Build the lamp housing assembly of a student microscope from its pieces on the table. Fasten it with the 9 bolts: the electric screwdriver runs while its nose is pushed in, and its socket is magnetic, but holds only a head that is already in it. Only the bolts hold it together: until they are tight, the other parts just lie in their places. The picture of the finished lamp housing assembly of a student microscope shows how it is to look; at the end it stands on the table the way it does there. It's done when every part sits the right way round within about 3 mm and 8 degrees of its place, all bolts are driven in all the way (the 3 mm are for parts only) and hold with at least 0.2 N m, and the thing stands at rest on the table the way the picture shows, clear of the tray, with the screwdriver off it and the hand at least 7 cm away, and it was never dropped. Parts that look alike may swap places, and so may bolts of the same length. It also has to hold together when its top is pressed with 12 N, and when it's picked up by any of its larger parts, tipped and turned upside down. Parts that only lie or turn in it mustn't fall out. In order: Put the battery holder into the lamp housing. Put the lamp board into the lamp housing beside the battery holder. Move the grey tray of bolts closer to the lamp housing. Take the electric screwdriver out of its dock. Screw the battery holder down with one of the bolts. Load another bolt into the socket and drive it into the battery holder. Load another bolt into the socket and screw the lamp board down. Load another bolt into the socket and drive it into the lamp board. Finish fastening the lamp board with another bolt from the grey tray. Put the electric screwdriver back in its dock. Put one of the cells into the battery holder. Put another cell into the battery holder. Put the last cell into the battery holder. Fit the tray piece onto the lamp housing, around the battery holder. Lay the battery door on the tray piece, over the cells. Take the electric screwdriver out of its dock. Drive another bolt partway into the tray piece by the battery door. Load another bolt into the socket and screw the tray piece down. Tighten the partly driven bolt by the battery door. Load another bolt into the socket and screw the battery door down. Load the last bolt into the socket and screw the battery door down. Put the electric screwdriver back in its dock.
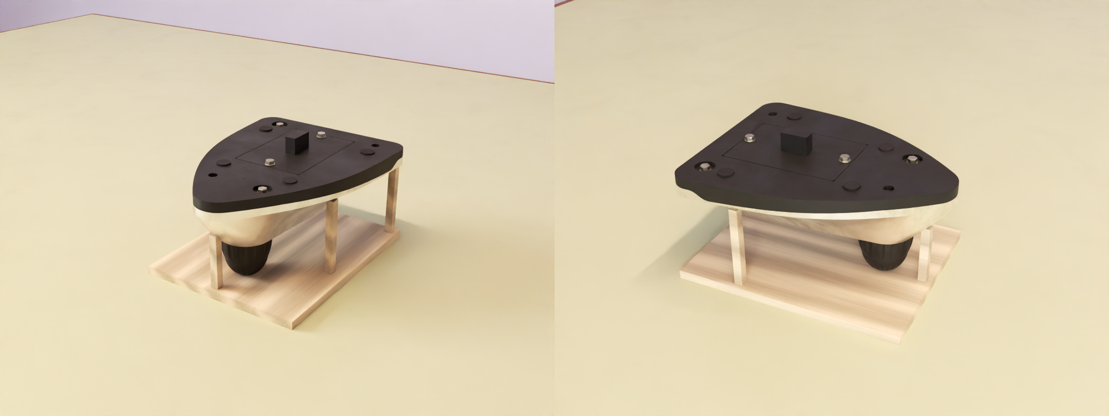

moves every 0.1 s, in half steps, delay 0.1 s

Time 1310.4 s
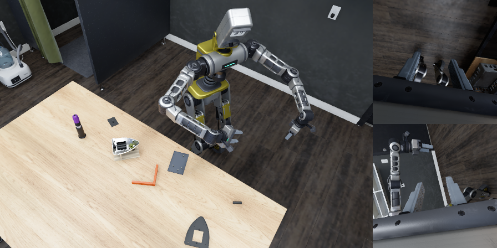C550 R582797480578549540468585459044e484766503 L677847524488599510437500423058e671778588

B550500500
B544500500
B539500500
B533500500
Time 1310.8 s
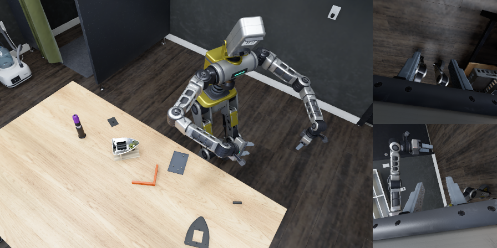C550 R596797459578549540468585459044e496766484 L690847503488599510437500423058e684778569

B527500500
B520500500
B513500500
hold
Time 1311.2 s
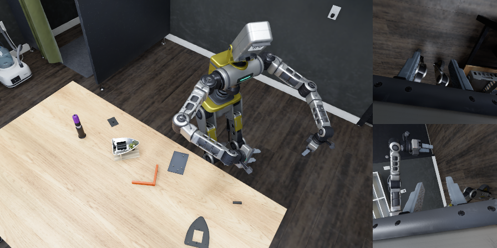C550 R602797450578549540468585459044e503766474 L696847493488599510437500423058e690778558

R498498500 L498498500 B502500497
R490498500500502500500 L494498494500502500500 B503500489
R480500495500506500500 L485500481500506500500 B506500478
R468502493500508500500e473490515 L477502469500508500500 B509500468
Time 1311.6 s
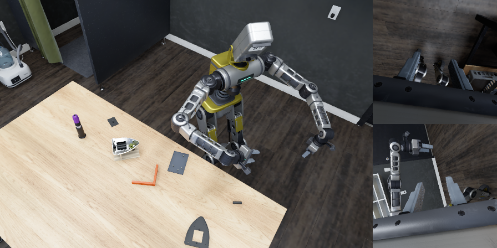C550 R598797448579549538466585460044e502766474 L694847489488599510434500425058e691778555

R460500496500508500500 L473500467500508500500 B512500459
R462500498500508500500 L473500469500508500500 B515499451
R466502501500506500500 L473500471500508500500 B517499443
R468500501500506500500 L471500475500508498500 B518499436
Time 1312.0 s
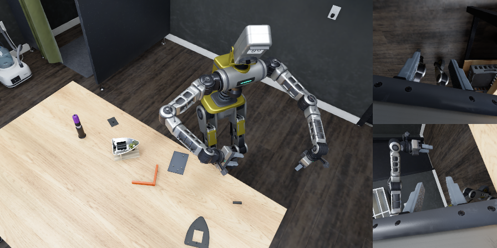C550 R578797443584549524460585467044e486765484 L680847467489599512422499437058e682779530

R470500503500506500500 L473498479498506498500 B519499431
R474500505500506500500 L477498485498504500500 B521499427
R480500505500504500500 L480500489500504500500 B522498424
R486500505500504500500 L484502491500504500500 B522498422
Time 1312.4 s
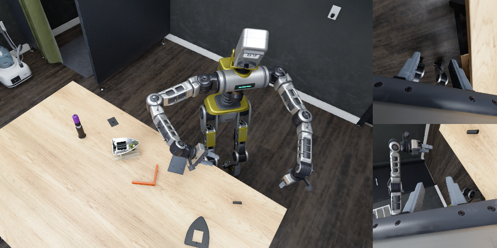C550 R543797440587549498452585480044e468764504 L647847433494599514408500462058e666778499

R488500504 L488500495 B522498421
L494500498500502500500 B521499422
L502500500 B521499425
R506500498 L508500502500498500500 B520499429
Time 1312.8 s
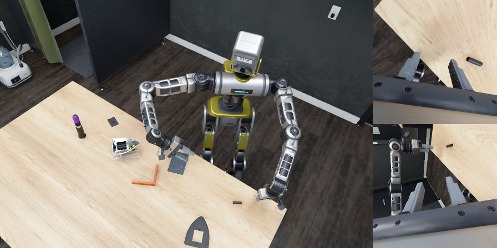C550 R516797444585549478448585491044e457764526 L616847414497599516401500484058e644778471

R510500494500496498500 L512500501 B519498434
R514500489 L518500503498496500500 B517499440
R515502485500496500500 L522500503498494500500 B514499447
R519500483500494502500 L530500501500494500500 B512499456
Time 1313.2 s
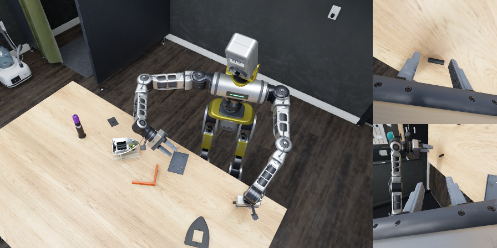C550 R495797450579548463448586501044e452764542 L587847402500599516400500503058e628778451

R523498481500492500500 L534500499500494500500 B510500465
R523500475500492500500 L538500498500492500500 B508500474
R527500473500492500500 L542500498500492500500e546494494 B505500483
R527498473500492500500 L542500500500492500500
